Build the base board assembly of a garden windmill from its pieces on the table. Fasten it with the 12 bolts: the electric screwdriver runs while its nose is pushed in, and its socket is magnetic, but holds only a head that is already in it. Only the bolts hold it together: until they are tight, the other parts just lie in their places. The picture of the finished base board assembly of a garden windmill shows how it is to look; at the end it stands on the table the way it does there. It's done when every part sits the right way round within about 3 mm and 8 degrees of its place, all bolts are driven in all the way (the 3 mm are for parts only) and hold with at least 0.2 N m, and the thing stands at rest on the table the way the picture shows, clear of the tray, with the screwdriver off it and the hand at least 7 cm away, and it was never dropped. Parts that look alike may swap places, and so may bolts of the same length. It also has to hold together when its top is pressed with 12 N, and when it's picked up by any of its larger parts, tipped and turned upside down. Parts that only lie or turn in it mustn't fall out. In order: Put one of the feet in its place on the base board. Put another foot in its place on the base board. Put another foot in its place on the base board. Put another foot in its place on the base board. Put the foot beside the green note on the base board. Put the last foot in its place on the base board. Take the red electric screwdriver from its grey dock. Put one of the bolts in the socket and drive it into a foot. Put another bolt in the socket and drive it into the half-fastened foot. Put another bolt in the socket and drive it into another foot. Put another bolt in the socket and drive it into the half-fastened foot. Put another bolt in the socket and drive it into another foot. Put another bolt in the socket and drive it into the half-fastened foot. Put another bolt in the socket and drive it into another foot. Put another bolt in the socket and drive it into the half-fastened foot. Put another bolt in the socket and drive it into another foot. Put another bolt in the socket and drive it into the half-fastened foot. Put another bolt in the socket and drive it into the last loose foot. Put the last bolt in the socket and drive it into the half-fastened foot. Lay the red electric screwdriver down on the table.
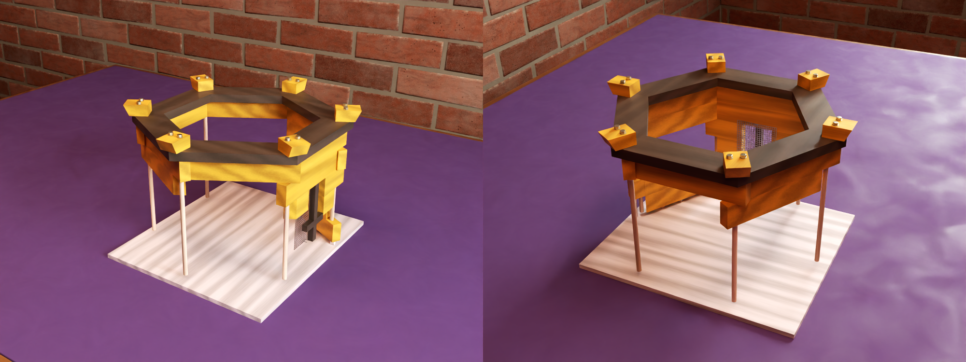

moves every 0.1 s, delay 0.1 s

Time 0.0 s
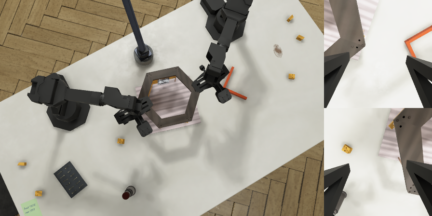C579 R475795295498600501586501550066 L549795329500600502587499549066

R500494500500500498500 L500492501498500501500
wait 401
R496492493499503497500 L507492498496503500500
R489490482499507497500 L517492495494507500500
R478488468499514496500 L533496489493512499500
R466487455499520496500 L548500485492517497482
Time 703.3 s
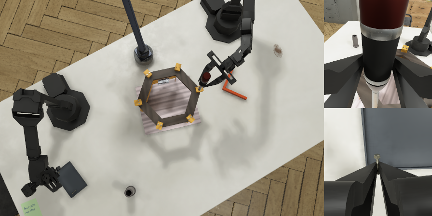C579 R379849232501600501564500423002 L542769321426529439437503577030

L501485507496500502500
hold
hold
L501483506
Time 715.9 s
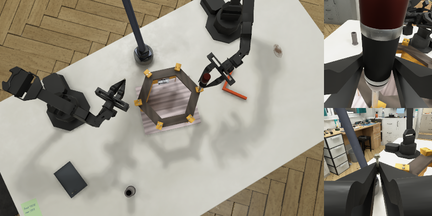C579 R465790331550512586587498450002 L543778323426528439437503578030

L501509501
hold
hold
hold
L501508500
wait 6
L501501500501499499500
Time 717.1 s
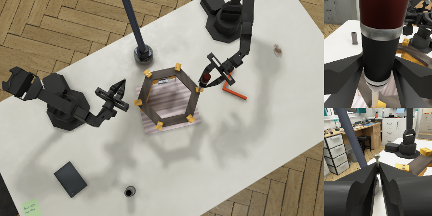C579 R465790331550512586587498450002 L543778323426528439437503578030

L500484500498498499500
L500472500496497500500
L499472501
L500473502
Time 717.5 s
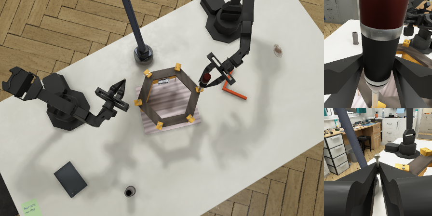C579 R465790331550512586587498450002 L543777322427529438436503577030

L501471503
L501469504
L501467504
L500465505
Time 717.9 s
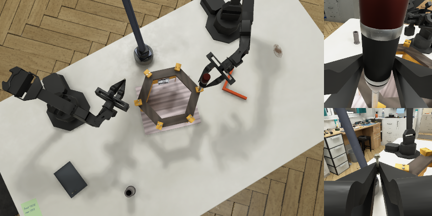C579 R465790331550512586587498450002 L543776322428529437435503576030

L499462505
L499462506494501502500
L498463506
L499466506
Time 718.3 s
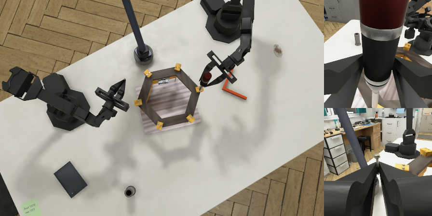C579 R465790331550512586587498450002 L543771322428529437435503576030

hold
hold
hold
hold
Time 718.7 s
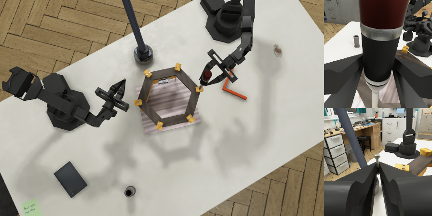C579 R465790331550512586587498450002 L542768322427528438436503576030

hold
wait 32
L500479505
R500494501500506498500 L496476502496501501500
R500495501501514498500 L490472497497502501500
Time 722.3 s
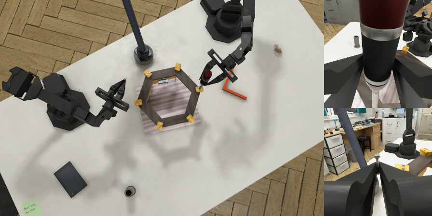C579 R465789331550512586587497450002 L542768322427528438436503576030

R499497502501518499500 L476466491497505501500
R498499502501517499500 L461465486498508500500
R499499502501512499500 L448464484498510500500
R499498501 L439463486498510500500
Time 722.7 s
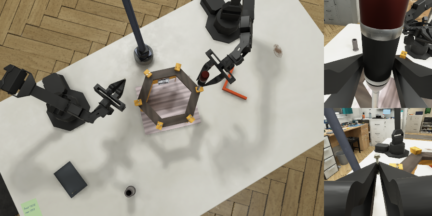C579 R465790331563512577578497437002 L537762320425528440438503579030

L434466487497510500500
L432468489497510500500
L432472493497509501500
L433474498497508501500
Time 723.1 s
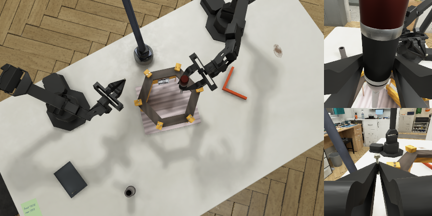C579 R465790331567512574574498433002 L517755314419530449447503585030

L433475504496508502500
L432475508496508502500
L432477513496507503500
L432479517496507504500
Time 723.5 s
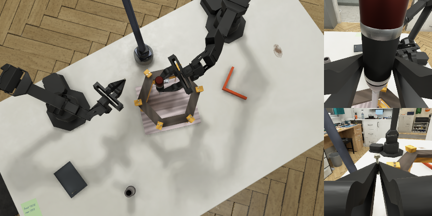C579 R465790331567512574574498433002 L495752313415530456455503589030

L435482522496506504500
L439483525496505505500
L448488527497504504500
L457494527498503503500
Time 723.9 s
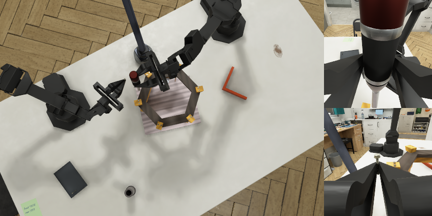C579 R465790331567512574574498433002 L474751319412529462461502592030

L473488527497502504500
L488475526495501506500
L500471521
L507465518495500506500
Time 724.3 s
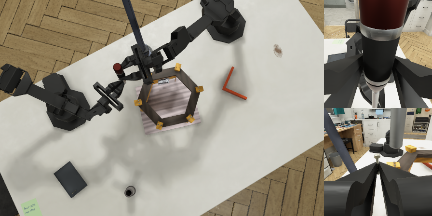C579 R465790331567512574574498433002 L461755326410528466465501594030

L510463516
L510467514
L508471514
hold
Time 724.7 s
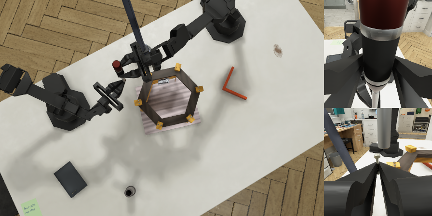C579 R465790331567512574574498433002 L461754328410527465464502593030

L508469513
hold
hold
hold
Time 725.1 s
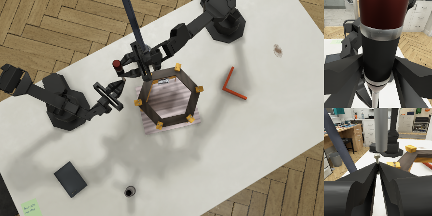C579 R465790331567512574574498433002 L461755329410527465465502593030

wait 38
L507468510
L507469511
L507470513
L507471514
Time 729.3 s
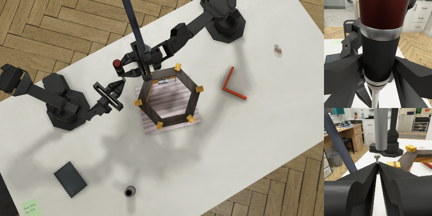C579 R465790331567512574574498433002 L461755329410527465464502593030

L507471515
L508471513
L509471511
L509472509
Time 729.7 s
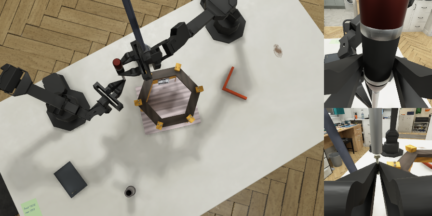C579 R465790331567512574574498433002 L460757331410527466465502594030

L509472508
L509473508
L509472508
hold
